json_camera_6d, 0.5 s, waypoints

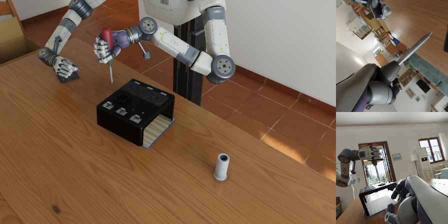R -400 -189 1306, 91 40 8, 2 14 -99, 3, tips 18 34 107, 18 60 108, 6 44 74, -10 40 66, -21 39 60. L -250 -192 1022, -42 64 -65, 88 12 -45, 0, tips 36 -59 105, 20 -34 73, 5 -34 73, -9 -29 71, -21 -27 70. Base. Camera 1611, 0 -75 -66
{"right": {"position": [-0.400, -0.189, 1.306], "rotation": [0.411, -0.903, -0.124, 0.020, 0.145, -0.989], "gripper": 0.003, "thumb": [0.018, 0.034, 0.107], "index": [0.018, 0.060, 0.108], "middle": [0.006, 0.044, 0.074], "ring": [-0.010, 0.040, 0.066], "little": [-0.021, 0.039, 0.060]}, "left": {"position": [-0.250, -0.192, 1.022], "rotation": [0.207, 0.759, 0.617, 0.884, 0.125, -0.450], "gripper": 0.000, "thumb": [0.036, -0.059, 0.105], "index": [0.020, -0.034, 0.073], "middle": [0.005, -0.034, 0.073], "ring": [-0.009, -0.029, 0.071], "little": [-0.021, -0.027, 0.070]}, "base": [0.000, 0.000, 0.000]}

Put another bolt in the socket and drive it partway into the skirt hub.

{"right": {"position": [-0.415, -0.191, 1.337], "rotation": [0.418, -0.850, 0.320, 0.495, -0.083, -0.865], "gripper": 0.003, "thumb": [0.018, 0.034, 0.107], "index": [0.018, 0.059, 0.108], "middle": [0.006, 0.044, 0.073], "ring": [-0.010, 0.040, 0.065], "little": [-0.021, 0.039, 0.059]}, "left": {"position": [-0.185, -0.145, 0.991], "rotation": [0.212, 0.726, 0.654, 0.950, 0.003, -0.311], "gripper": 0.000, "thumb": [0.034, -0.071, 0.098], "index": [0.020, -0.044, 0.057], "middle": [0.006, -0.043, 0.051], "ring": [-0.011, -0.042, 0.046], "little": [-0.023, -0.040, 0.045]}, "base": [0.000, 0.000, 0.000]}
